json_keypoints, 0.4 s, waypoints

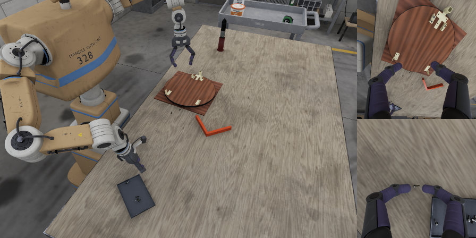R 425 -258 10, 20 28 -94, 79 -61 -1, 21, tips 0 -19 130, 0 19 131. L 402 287 171, 15 -10 -98, 89 44 9, 64, tips 0 40 146, 0 -40 146. Base. Camera 759 -700 824, -25 65 -71, 93 37 1
{"right": {"points": [400.0, -291.7, 122.9, 408.3, -245.9, 10.4, 440.9, -271.1, 10.1], "thumb": [0.0, -19.2, 129.6], "index": [0.0, 18.6, 130.8]}, "left": {"points": [384.0, 298.8, 289.4, 439.1, 305.8, 175.1, 364.5, 268.6, 167.5], "thumb": [0.0, 40.2, 145.8], "index": [0.0, -40.1, 146.1]}, "base": [0.0, 0.0, 0.000]}

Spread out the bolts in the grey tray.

{"right": {"points": [400.4, -292.1, 136.6, 408.5, -246.3, 24.1, 441.4, -271.6, 23.8], "index": [0.0, 18.9, 130.9]}, "left": {"points": [383.7, 298.9, 289.4, 438.9, 305.9, 175.1, 364.2, 268.8, 167.5], "thumb": [0.0, 40.9, 145.5]}, "base": [0.0, -0.1, 0.000]}
